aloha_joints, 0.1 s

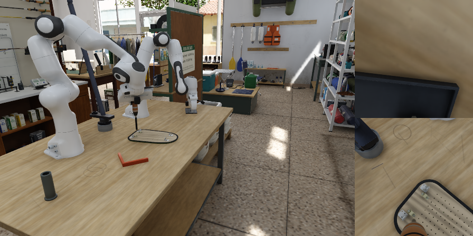R joints 18 -15 21 151 47 60 50, 302 -51 236, -42 39 -82, 68 74 0, 33. L joints -37 23 3 148 -7 9 -174, 420 590 19, 0 0 -100, 54 -84 0, 6. Camera 1134 -1221 605, -40 86 -32, 91 42 -2
[-0.642, 0.400, 0.050, 2.587, -0.128, 0.158, -3.045, 0.08, 0.313, -0.265, 0.370, 2.632, 0.824, 1.054, 0.878, 0.41]

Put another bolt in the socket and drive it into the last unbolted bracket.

[-0.641, 0.406, 0.048, 2.588, -0.130, 0.151, -3.046, 0.07, 0.313, -0.267, 0.369, 2.631, 0.823, 1.056, 0.879, 0.29]
